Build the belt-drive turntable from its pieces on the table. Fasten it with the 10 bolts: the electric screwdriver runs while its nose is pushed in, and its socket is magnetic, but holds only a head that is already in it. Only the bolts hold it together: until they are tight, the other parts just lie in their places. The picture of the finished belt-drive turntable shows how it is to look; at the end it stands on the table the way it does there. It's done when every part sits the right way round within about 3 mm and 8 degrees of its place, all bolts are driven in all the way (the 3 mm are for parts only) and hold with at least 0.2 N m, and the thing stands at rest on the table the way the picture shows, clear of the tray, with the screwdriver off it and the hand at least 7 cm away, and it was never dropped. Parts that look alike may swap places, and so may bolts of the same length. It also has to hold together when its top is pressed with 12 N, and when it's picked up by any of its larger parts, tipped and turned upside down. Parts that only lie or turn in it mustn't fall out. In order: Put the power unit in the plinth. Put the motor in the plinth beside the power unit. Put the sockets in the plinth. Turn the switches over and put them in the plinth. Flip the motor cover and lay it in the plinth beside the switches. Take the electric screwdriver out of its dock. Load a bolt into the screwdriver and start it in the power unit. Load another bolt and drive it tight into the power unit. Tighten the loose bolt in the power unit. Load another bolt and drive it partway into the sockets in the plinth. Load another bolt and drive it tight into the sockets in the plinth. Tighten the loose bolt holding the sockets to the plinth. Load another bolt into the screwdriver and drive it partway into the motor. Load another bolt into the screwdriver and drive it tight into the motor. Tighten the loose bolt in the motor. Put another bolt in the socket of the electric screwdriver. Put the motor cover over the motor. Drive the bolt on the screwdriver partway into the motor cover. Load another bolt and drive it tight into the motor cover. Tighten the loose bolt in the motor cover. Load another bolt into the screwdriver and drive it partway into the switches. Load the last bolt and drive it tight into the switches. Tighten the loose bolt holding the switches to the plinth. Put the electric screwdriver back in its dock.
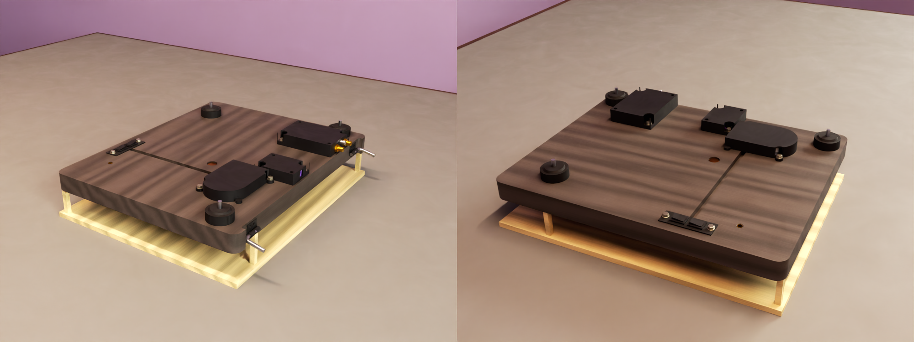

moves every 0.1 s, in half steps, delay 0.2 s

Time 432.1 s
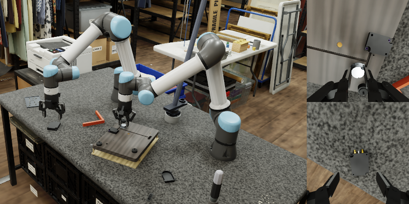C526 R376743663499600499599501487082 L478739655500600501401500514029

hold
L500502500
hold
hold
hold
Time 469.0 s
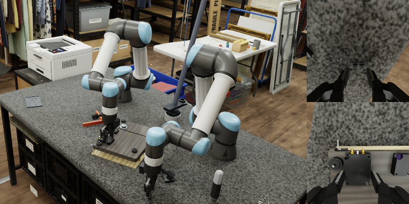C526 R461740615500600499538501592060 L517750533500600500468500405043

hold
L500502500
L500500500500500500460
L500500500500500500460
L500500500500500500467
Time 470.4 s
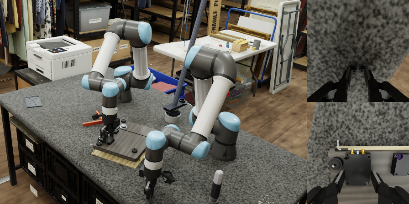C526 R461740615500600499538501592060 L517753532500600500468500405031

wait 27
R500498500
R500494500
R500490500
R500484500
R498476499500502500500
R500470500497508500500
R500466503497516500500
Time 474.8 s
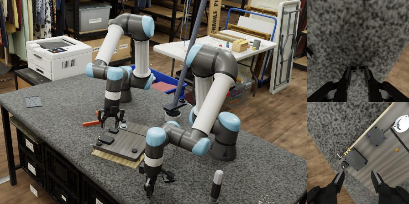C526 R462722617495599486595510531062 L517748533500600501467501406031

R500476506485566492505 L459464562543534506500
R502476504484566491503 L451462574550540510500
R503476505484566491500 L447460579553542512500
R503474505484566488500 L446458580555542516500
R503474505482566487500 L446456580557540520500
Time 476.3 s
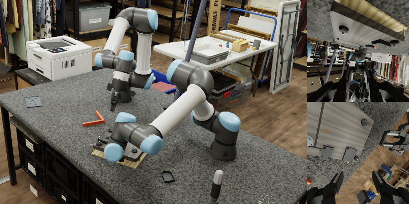C526 R463701623481589459496457410067 L479713591505525597401513502031

R502474507477560475500 L451460568556498539500
R502476507476558473500 L458466559550496534500
R502474507474556472503 L468474546540494527500
R502474507475556470500 L477484533530494518500
R502476507477552472500 L484492521519496512500
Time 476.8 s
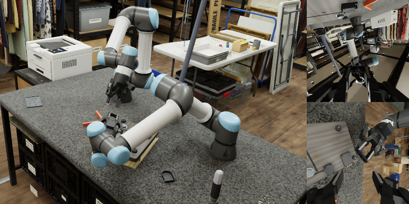C526 R464694625478584451438449440067 L465702610507479598403474501031

R503480505479544476500 L492498509
R502484504483536480500
R500490503489526485500
R500494500492516491500 L500500500
R500496500
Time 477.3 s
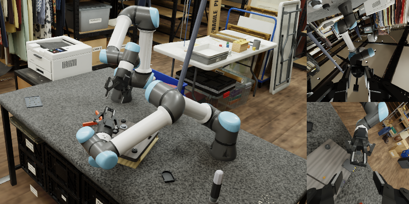C526 R465688627475579444409461486070 L462699615506465594407465493031

hold
hold
hold
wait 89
R500502500497500500500
R500504500494498500500
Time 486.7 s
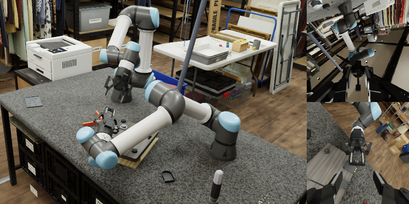C526 R465687627474578443407464494070 L462699615506465594407465493031

R498506499489498501500
R497508497483496501500
R497514497477494499503
R495516496472492499500
R495518496467492501494
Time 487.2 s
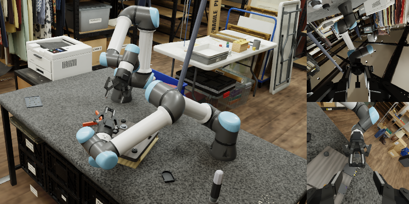C526 R465688627475573437407463495070 L462699615506465594407465493031

R495520496466492502500
R495520496466492499500
R494520495466492499500
R495518493470492501500
R496518489475494502500
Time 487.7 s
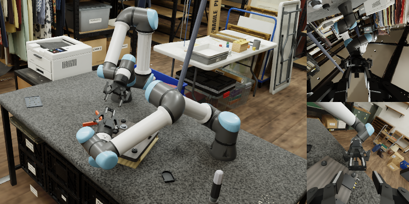C526 R464692626480552417407463499067 L462699615506465594407465493031

R496514486480494501503
R496512486487496499503
R498508487493498499495
R499506489
R498504493
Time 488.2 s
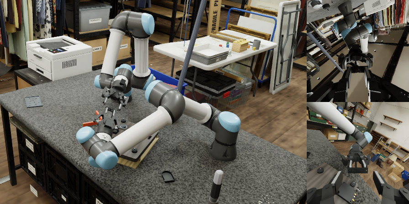C526 R463696623485533407407462501070 L462699615506465594407465493031

hold
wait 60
R501500498
R500500497500500500503
R498502496500500500503
R498502496500500500495
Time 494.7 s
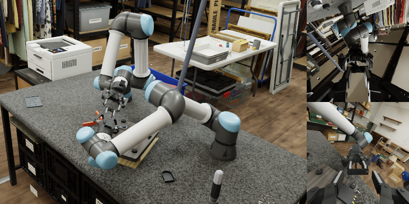C526 R462697622485532406407462502065 L462699615506465594407465493031

hold
R500500497500500500497
R500502494
R500504494
R500502494
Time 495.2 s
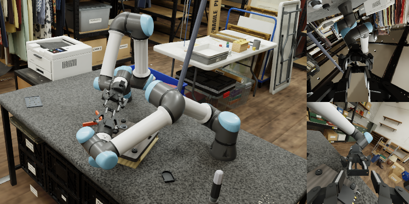C526 R462697621485532406407462501061 L462699615506465594407465493031

hold
R500500497
R500500497500500500496
hold
hold
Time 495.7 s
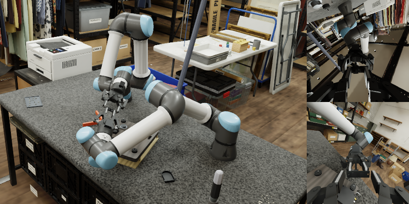C526 R462698620485532406407462501061 L462699615506465594407465493031

R500500500500500500496
hold
R500500500500500500497
hold
R500500500500500500460
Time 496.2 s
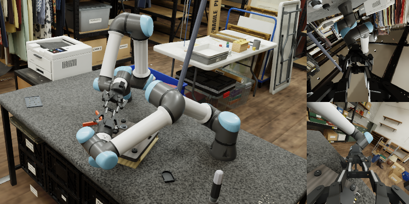C526 R462698620485532407407462501053 L462699615506465594407465493031

R500500500500500500490
R500500500498500499490
R500500500498500499490
R500500500500500500500
hold
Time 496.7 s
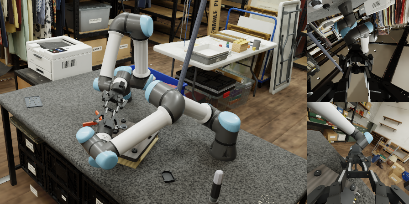C526 R462698620485532406407462502052 L462699615507466594407465494031

hold
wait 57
L500500500500500500515
L500500500500500500505
hold
hold
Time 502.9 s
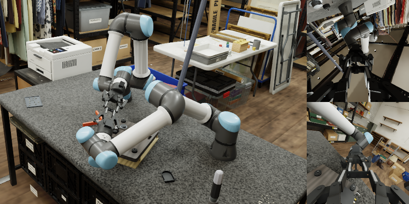C526 R462698620486532406407462501052 L461699615507466594407465494037

hold
hold
hold
hold
hold
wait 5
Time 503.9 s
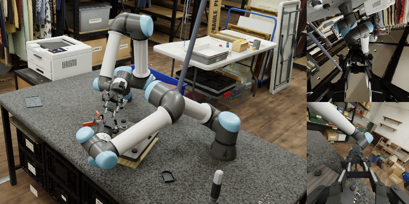C526 R462698620486532406407462501052 L462699615507466594407465494036

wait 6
R500500500 L500500500
R500500503 L501502496
R502498507 L499504489
R504496511 L499508480
R505496515500500503500 L501512474500500500504
R505496518502498507500 L505518467496498502500
R508498518508494512500 L513522464489498506500
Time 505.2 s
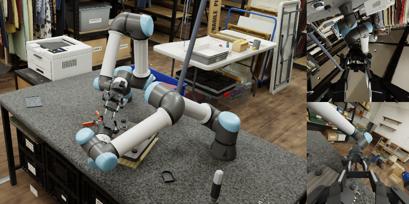C526 R462697621485532406407462502052 L461700612507466594407465494036

R514504515514488523500 L529528461479498511500
R519508512519484536500 L544532465467498516506
R525512508523478544500 L562538466455498521500
R529518507527474551500 L573542468446500525505
R530518505528470553500 L579542468442502526500
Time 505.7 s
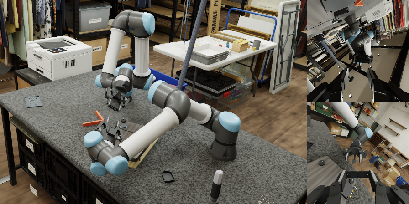C526 R466698626486538408416446490052 L468707603507480598410457498047

R530520505530468553500 L580542466438504528506
R529520504529466552500 L580542469438508528500
R527520505529462549500 L580540469439510527505
R527518505529460549500 L582540468438512525500
R530518505529458549500 L580542466436514524505
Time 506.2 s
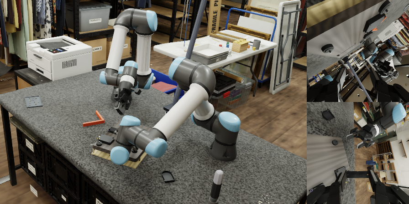C526 R473703627488554417460421454052 L489720594508531595423441526058

R530520505529456546500 L580540466436516524500
R527520505527456545500 L580538466436520521506
R529518504527454542500 L581540465437522517500
R530518502527452539500 L581542465439522515505
R530518505525450538500 L580542466440522514500
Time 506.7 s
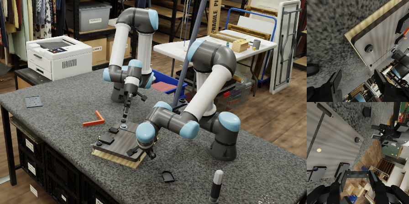C526 R481709628490570429520432430052 L512731584505578563442451566076

R532520506526446537500 L577538467440522511503
R530520505526446534500 L565532472448520508500
R530520505526444534500 L554524478459516504500
R530518505526442531500 L537516485469512502500
R530518505524442527500 L521508489480508501500
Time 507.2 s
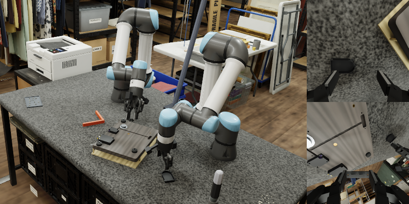C526 R489714629492581442569462438052 L531742576502598519460483590085

R533518505523440525500 L510504495
R530518505523440523500
R530518505524440521500 L500500500498502499500
R531518504524438518500
R531518504522436517500
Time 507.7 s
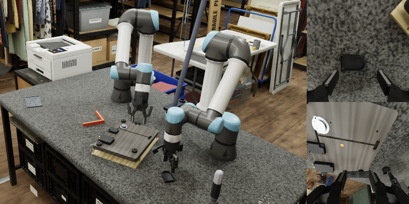C526 R498720630495592461599500487052 L538745573501600500468500595085

R529520504521436513500
R529518504520436510500
R527518505522436509500
R529516504522434506500
R527518502521436503500
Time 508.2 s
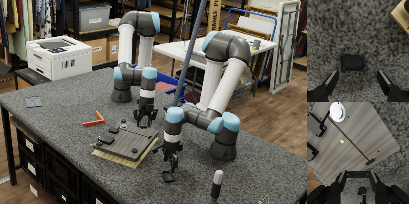C526 R507726631498598480587511548052 L538745573501600500468500595085

R523520504517444502500
R520522504513454501500
R516524503511466499500
R510524501508478499500
R504524501503490500500
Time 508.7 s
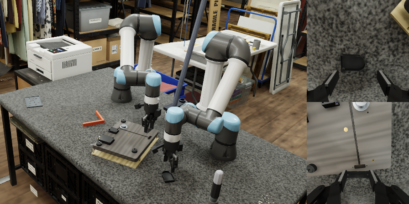C526 R513731632500600497548503588052 L538745573501600500468500595085

R501518498
R501512498
R501508498500500500500
hold
hold
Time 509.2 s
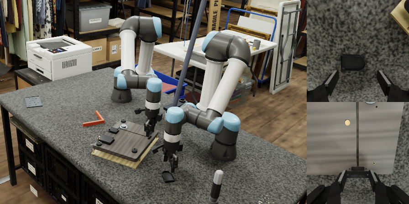C526 R515737632501600500538499592052 L538745573501600500468500595085

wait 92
R499502502
R499504502502500501500
R500506500
R500508500502500501500
R500508500502500501500
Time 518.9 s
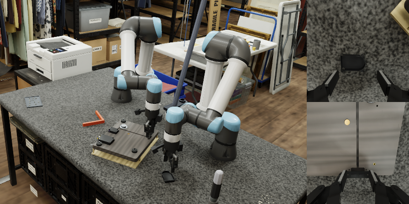C526 R515738632500600501538499592052 L538745573501600500468500595085

R500508500
R500508500
R500508500
R500508500
R500508500
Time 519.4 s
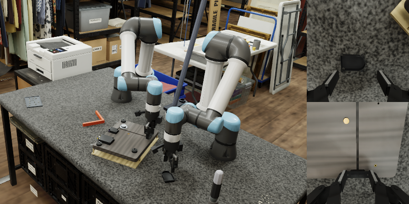C526 R515740632499600502538499592052 L538745573501600500468500595085

R500508500
R502506501
R502504501
R500500500
hold
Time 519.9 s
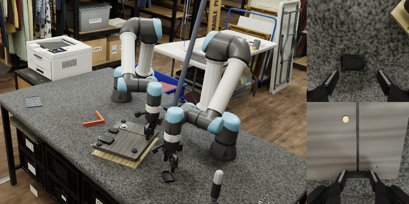C526 R515741632499600501539499592052 L538745573501600500468500595085

hold
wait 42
R502500501500500500514
R502500501500500500507
R500500500
hold
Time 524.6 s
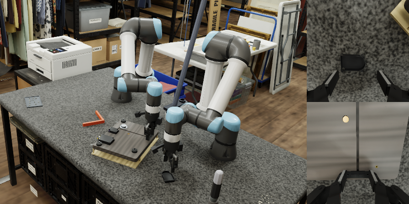C526 R515741632500600502538499592052 L538745573501600500468500595085

hold
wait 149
L501508496
L502518489500502500500
L503528487
L502536486500502500500
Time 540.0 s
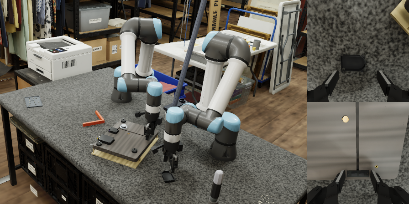C526 R515741632500600502538499592059 L538745573501600500468500595085

L501538490
L501532496
L501522498
L500514500
L500508500
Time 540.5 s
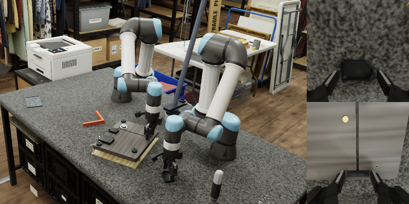C526 R515741632500600502538499592059 L539754570501600500470500595085

hold
hold
L500498500500500500460
L500500500500500500460
L500500500500500500460
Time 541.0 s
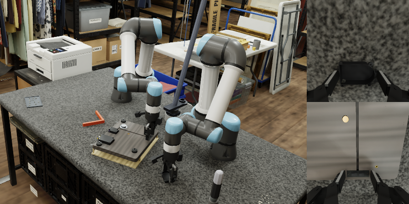C526 R515741632500600502538499592059 L539756569501600500470500595085

L499502502500500500490
L500502500500500500490
L500502500500500500490
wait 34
R500498500 L500500500
R499496502 L502498501
R499490502 L500492500
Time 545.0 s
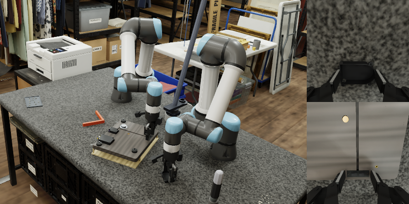C526 R515741632500600502538499592059 L539756569501600500470501595074

R500482500 L499484502
R498474499501502498500 L497478503
R493468499500504494500 L492472506500500506500
R484464500499510489500 L487468512501502511500
R473462500501518477500 L476462521501504517500
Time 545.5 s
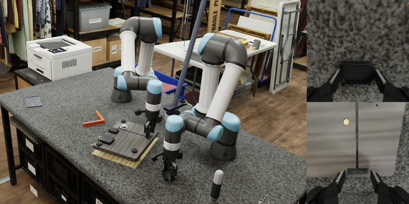C526 R515738632500600502538498592059 L539754570501600500470500595074

R460460500502526467504 L464460532502506525500
R448460499506534457500 L452458543502508534500
R440460498510538450500 L444456552501510538500
R436460500512538447500 L439452558500510543500
R433458500516538445500 L436450561500510545500
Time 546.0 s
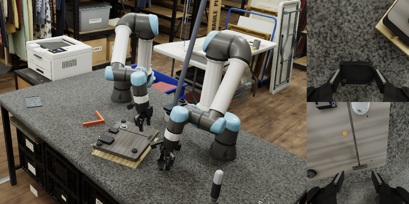C526 R506727632524597501554486583063 L530743577481598501475494597074

R435456501519536445500 L436450561500510545500
R433456500523534443500 L434450560500510545500
R430458497526532443500 L436450558497508546500
R430460495530528444505 L437450559497508546500
R432456496532522443500 L437452559497508546500
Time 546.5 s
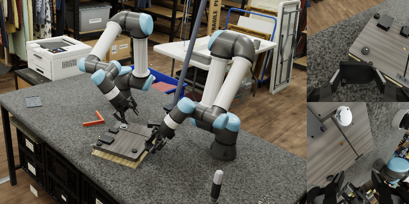C526 R488715633568573498561445556063 L513729593445584503487488598074

R432456496535518442500 L437452559497508546500
R433456494537516442500 L437452562496508547500
R437458496535512445500 L439452563496508547500
R445466499529508451500 L439450561495508549500
R456472501524504460503 L439448561495506549500
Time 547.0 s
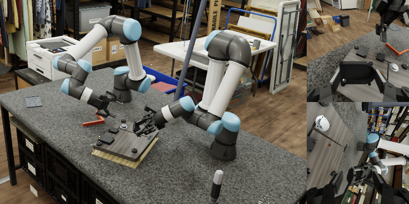C526 R470703632595531495531407521068 L495716609417556503497490599074

R470480501518500470500 L440448559495506549500
R482488500510498480495 L443452553494504546500
L451462547497504540500
L463472536496502531500
L475480526496500523500
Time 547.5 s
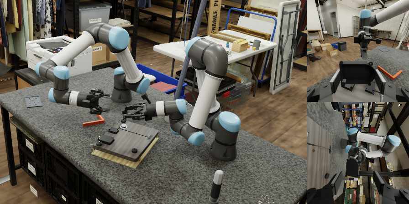C526 R459696632600502493503400502066 L479701625402519505504497600074

R500500500501500498500 L484488515498500514500
hold
L499500502
hold
hold
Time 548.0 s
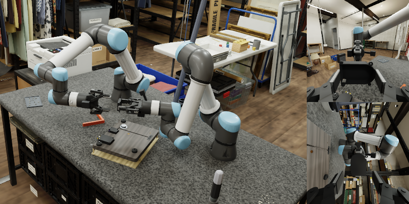C526 R459696632600501493501400501066 L473696631400501506506500600074

hold
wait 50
R504500501500500500503
R511500499500500500503
R524498497500500500492
R532498496
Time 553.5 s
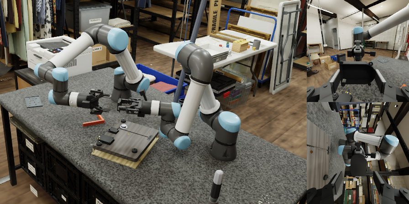C526 R459696632600500494501400501070 L473696631400501506506500600074

R535498496501498498500
R531500498
R525500498500500500500
R517498499
R508498499
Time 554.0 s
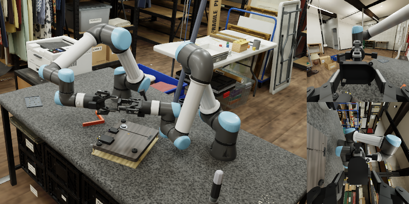C526 R468696631600500495500400500062 L473696631400501506506500600074

R503500500500500500503
R500500500500500500503
R500500500500500500460
R502500501500500500460
R502500501500500500460
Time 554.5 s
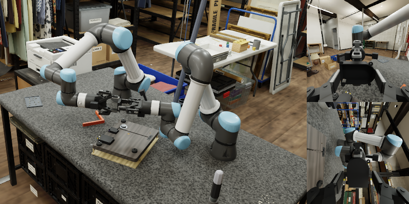C526 R470696631600500494500400501057 L473696631400501506506500600074

R500500500500500500490
R500500500500500500490
R500500500500500500490
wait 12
L500500500500500500514
hold
hold
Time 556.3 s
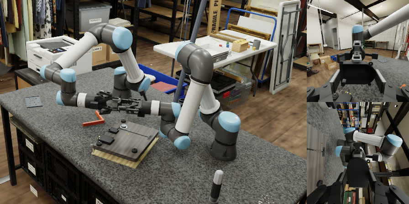C526 R470696631600500494500400501048 L473696631400501506506500600074

hold
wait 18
L504500498
R496498502 L510500498
R489500501 L518500497
R483502501 L527500497
